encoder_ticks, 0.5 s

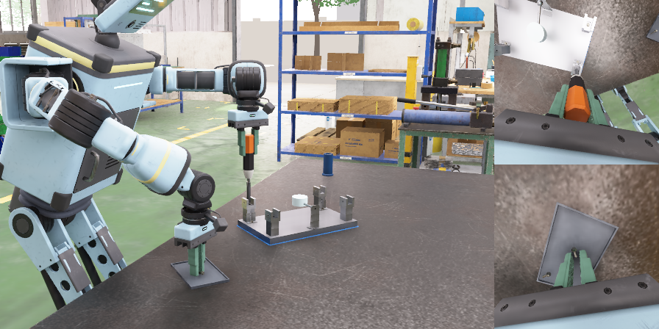R joints 111 47 -124 99 -97 56 69, 464 -290 15, 0 0 -100, -25 -97 0, 13. L joints 111 24 -84 97 -91 95 29, 490 76 235, 1 -1 -100, -69 -73 0, 30. Torso joints 445. Base. Camera 919 -1448 558, -27 94 -22, 96 27 0
3310,2583,639,3179,942,2686,2836,13,3306,2320,1091,3148,1010,3129,2379,30,445,0,0,2048

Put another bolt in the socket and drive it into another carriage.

3308,2581,639,3177,942,2685,2837,0,3303,2320,1090,3146,1008,3128,2378,0,445,0,0,2048
